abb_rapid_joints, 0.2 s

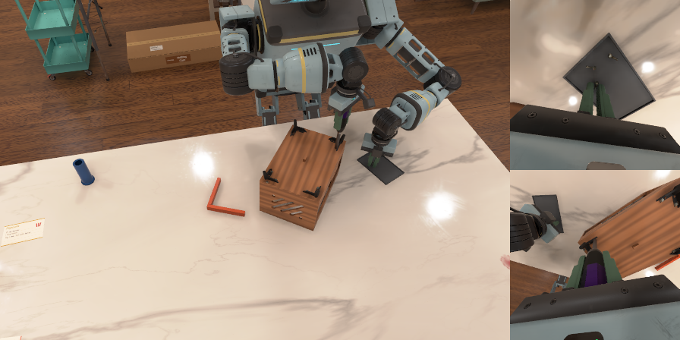R joints 131 14 -87 94 -76 94 47, 457 0 280, 0 2 -100, 56 -83 -1, 29. L joints 83 42 -75 114 63 -91 37, 427 179 15, 0 0 -100, 53 85 0, 8. Torso joints 400. Base. Camera 1256 -431 1082, -63 13 -76, 20 98 -1
T_ROB_R: MoveAbsJ [131.3,13.7,-87.1,94.4,-75.6,94.2,47.4], vmax, fine, tool0;
T_ROB_R: g_MoveTo 29.0;
T_ROB_L: MoveAbsJ [82.6,42.4,-75.1,114.2,63.4,-91.4,36.5], vmax, fine, tool0;
T_ROB_L: g_MoveTo 7.6;
Set_torso [400.5];
Set_base [0.0,0.0,0.0];

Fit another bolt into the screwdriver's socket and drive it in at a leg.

T_ROB_R: MoveAbsJ [131.0,13.7,-87.5,94.5,-75.9,94.1,47.4], vmax, fine, tool0;
T_ROB_R: g_MoveTo 0.3;
T_ROB_L: MoveAbsJ [82.6,42.2,-75.1,114.0,63.3,-91.4,36.4], vmax, fine, tool0;
T_ROB_L: g_MoveTo 4.6;
Set_base [0.1,0.0,0.0];
